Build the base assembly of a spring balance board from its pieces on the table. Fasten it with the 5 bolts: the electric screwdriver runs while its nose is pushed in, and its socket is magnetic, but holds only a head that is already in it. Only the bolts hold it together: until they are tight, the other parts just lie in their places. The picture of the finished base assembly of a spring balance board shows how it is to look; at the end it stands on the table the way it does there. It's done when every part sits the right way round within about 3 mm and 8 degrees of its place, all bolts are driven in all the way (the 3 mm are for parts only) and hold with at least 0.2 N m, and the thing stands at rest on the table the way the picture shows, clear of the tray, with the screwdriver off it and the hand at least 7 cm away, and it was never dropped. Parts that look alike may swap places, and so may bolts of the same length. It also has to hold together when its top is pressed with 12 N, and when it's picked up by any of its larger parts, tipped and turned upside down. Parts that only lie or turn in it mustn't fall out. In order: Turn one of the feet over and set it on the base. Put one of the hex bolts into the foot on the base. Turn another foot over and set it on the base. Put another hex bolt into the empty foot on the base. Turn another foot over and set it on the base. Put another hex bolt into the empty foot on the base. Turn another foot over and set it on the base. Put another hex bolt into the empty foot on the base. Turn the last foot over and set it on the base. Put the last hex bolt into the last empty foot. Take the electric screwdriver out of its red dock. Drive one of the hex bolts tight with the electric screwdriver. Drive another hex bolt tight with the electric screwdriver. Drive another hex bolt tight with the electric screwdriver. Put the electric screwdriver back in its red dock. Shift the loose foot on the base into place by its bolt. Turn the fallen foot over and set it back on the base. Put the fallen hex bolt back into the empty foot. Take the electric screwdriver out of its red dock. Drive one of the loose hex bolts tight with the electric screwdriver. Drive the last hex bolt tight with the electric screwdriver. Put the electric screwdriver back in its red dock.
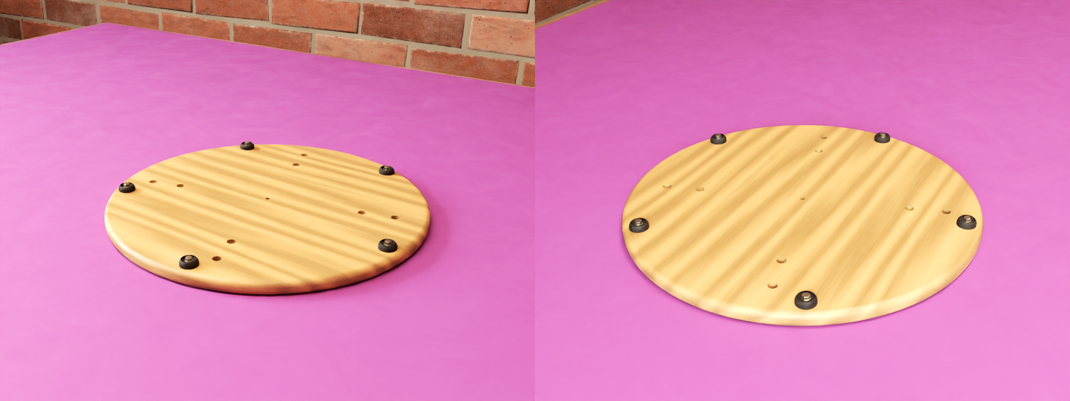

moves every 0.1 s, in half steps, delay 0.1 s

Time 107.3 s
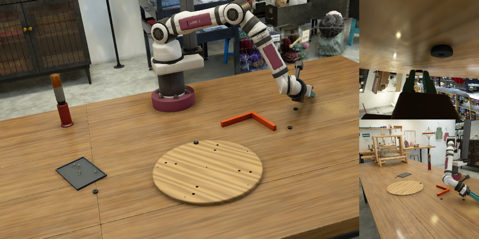C527 R607654587553548570419503559015

R470478422470492506500
R463482407465490508500
R460486403460490510500
R458488402457490511500
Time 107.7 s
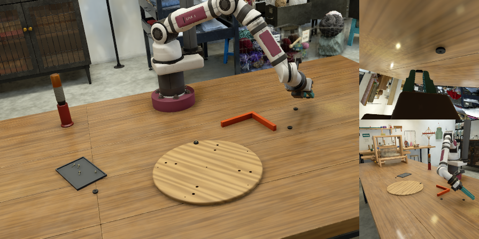C527 R601649571547563561416511553015

R456490404455490511500
R453492405454490512500
R450494406454488514500
R449494405454486514500
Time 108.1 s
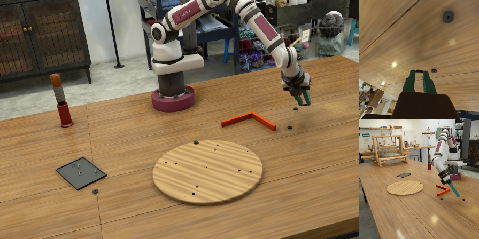C527 R591647551538583541412520542015

R444496406453486516500
R441500409454486519500
R442504411457484518500
R442506411457484518500
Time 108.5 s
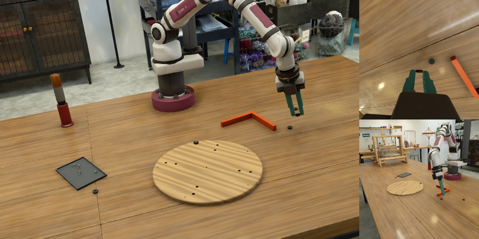C527 R580646532526596515406521526015

R438508412459484518500
R439510412463484518500
R442512411465484519500
R446514413466486517500
